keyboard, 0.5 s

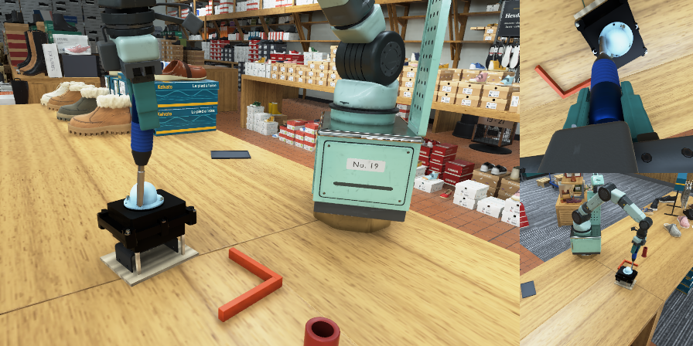R -174 104 562, 4 98 20, -48 -15 87, 34. Camera 389, 1 32 95, 100 -4 0

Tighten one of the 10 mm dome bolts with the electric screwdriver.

> a15 r3 w12 k4 l6 x10
